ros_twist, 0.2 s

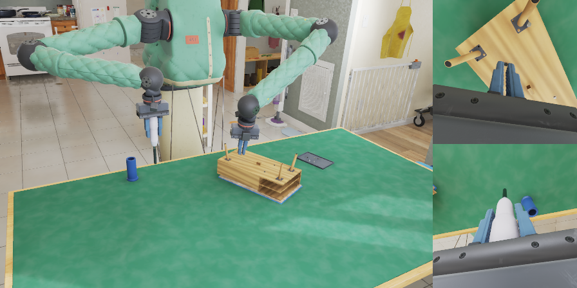R 609 -403 231, -1 0 -100, -1 -100 0, 35. L 678 -52 117, -14 -1 -99, 38 92 -6, 6. Base. Camera 1829 -774 766, -81 42 -42, 45 89 2

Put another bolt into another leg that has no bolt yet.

right_twist: {linear: {x: 0.000, y: 0.000, z: 0.000}, angular: {x: 0.00, y: 0.00, z: 0.00}}
right_gripper: {position: 0.000}
left_twist: {linear: {x: -0.009, y: -0.157, z: -0.018}, angular: {x: 0.20, y: 0.28, z: 0.02}}
left_gripper: {position: 0.000}
cmd_vel: {linear: {x: 0.000, y: 0.000}, angular: {z: 0.00}}
